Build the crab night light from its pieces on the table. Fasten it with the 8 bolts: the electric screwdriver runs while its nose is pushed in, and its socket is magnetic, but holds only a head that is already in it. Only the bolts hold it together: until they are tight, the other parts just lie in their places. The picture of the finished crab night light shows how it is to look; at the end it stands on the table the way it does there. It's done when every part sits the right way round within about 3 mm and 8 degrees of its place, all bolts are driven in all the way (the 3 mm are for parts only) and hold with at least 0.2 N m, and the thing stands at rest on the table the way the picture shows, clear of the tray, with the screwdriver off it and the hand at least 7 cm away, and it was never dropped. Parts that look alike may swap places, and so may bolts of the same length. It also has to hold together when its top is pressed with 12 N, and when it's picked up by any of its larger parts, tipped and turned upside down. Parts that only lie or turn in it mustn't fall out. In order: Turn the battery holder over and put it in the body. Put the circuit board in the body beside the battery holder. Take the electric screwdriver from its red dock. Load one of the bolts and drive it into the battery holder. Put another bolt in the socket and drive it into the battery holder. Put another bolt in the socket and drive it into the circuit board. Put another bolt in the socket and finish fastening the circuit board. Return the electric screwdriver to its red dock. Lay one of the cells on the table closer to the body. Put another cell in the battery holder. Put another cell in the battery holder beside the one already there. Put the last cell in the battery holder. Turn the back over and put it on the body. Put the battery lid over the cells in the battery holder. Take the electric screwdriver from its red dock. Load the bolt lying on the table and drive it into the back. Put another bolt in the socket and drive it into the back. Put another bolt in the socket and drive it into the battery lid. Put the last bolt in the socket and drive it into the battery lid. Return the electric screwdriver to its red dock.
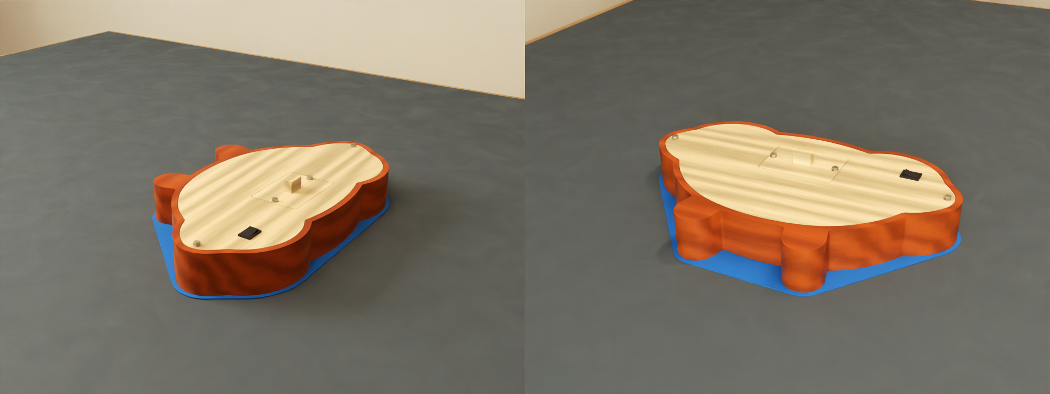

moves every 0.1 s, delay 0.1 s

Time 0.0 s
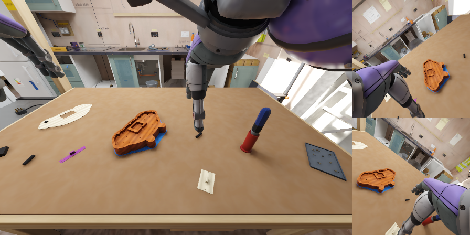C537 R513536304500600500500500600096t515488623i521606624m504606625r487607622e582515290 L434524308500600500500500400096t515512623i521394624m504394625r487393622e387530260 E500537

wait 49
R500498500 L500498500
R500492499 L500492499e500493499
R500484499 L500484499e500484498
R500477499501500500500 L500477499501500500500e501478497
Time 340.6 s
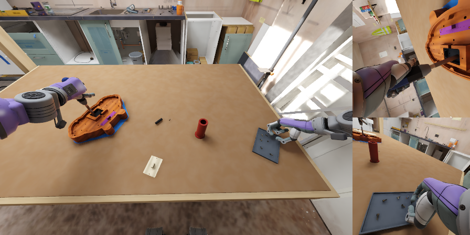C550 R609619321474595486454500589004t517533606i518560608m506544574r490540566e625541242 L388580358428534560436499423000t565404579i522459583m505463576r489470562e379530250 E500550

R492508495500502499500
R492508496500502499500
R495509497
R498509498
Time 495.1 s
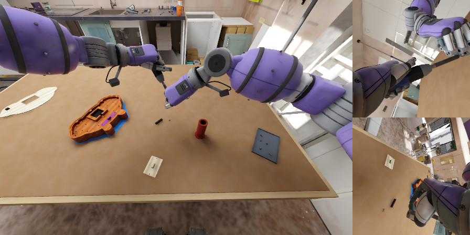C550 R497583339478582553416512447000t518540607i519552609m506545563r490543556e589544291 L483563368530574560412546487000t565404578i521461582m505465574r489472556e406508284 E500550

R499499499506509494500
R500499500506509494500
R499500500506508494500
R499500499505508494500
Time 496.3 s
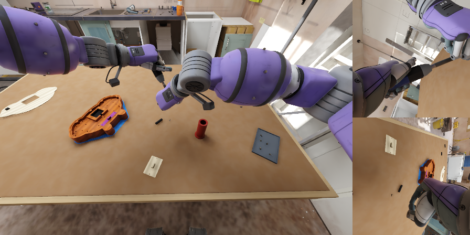C550 R501581339516569570411540480000t518540607i519552609m506545563r490543556e586537295 L486561368530574560412546487000t565404578i521461582m505465574r489472556e410506283 E500550

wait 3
Rt501511495i504484485
Rt500507497i503487488
Rt500505498i502490492
Rt500504498i502492493
Rt500503499i501493495
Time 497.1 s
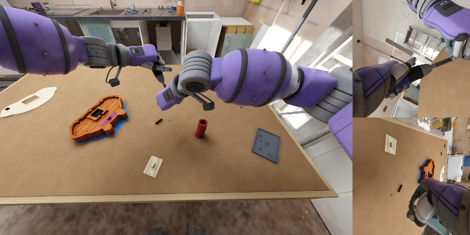C550 R501581339516569571411540480000t518540607i519552609m506545563r490543556e586537295 L486561368530574560412546487000t565404578i521461582m505465574r489472556e410506283 E500550

Ri501495496m500500501
Rt500502499m500500502r500499501
Ri501496497m500499503r500499502
Rm500499503r500499503
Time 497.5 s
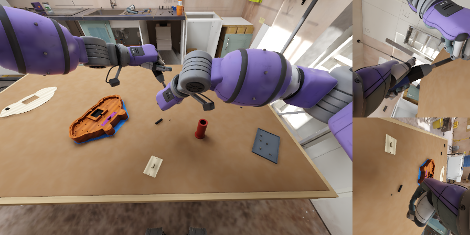C550 R501581339516569571411540480000t517539607i519552609m506545563r490543556e586537295 L486561368530574560412546487000t565404578i521461582m505465574r489472556e410506283 E500550

Ri501497497m500499503r500499503
Rt500501499m500500503r500499503
Ri500497498m500500503r500499503
Rm500500503
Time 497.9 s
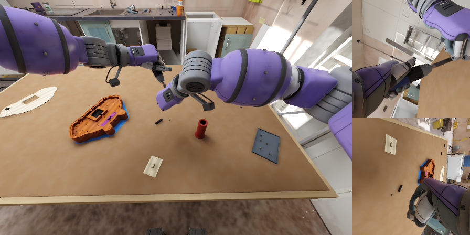C550 R501581339516569571411540480000t517539607i519552608m506544567r490541560e586537295 L486561368530574560412546487000t565404578i521461582m505465574r489472556e410506283 E500550

Rr500500502
hold
Rm500500501
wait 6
Rm500500501r500500501
hold
hold
hold
hold
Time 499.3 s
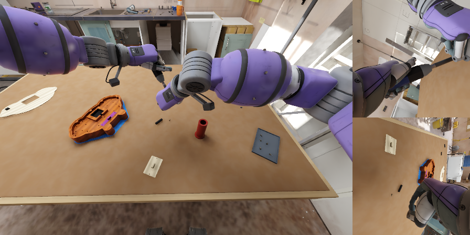C550 R501581339516569571411540480000t517539607i519552608m507543571r490541563e586537295 L486561368530574560412546487000t565404578i521461582m505465574r489472556e410506283 E500550

hold
Rt501501500
hold
hold
Ri500498498
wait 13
Rt500501499
hold
L497496502
L494491506
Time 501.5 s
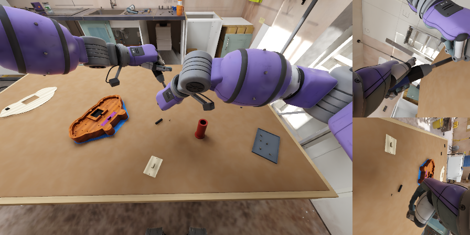C550 R501581339516569571411540480000t518539606i519552608m507543571r490541563e586537295 L486561368530574560412546487000t565404578i521461582m505465574r489472556e410506283 E500550

Rt500501500 L491487508
R500501500t500501500i500499500 L489486509500499501500
L483489507501498503500
L477494503502497505500
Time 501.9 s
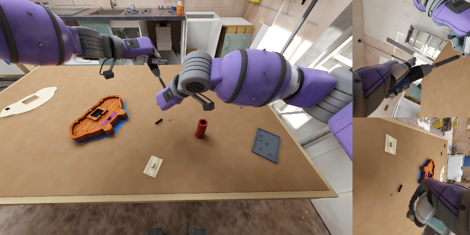C550 R501581339516569571411540480000t518539606i519551607m507543571r490541563e586537295 L482556371529574561412545487000t565404578i521461582m505465574r489472556e411502283 E500550

R499497496 L469499500504494507500
R499493491 L463503498505492509500
R502492490499502500500 L459504498505492510500
R506494491498504501500 L459506497505492510500
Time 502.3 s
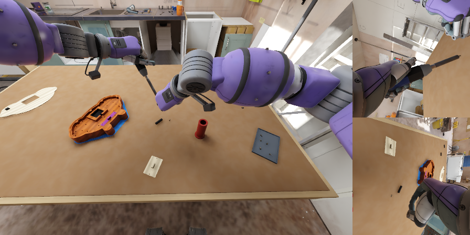C550 R498582338516569571411540481000t518540606i519551608m507543571r490541563e583539295 L466558373517573567409537482000t565404578i521461582m505465574r489472556e402502278 E500550

R515500493497507503500 L459507497505491510500
R524507494496511506500e522504487 L457508497505491510500
R530511496496513507500 L458506497506492510500
R533511497495514508500 L458506497506492511500
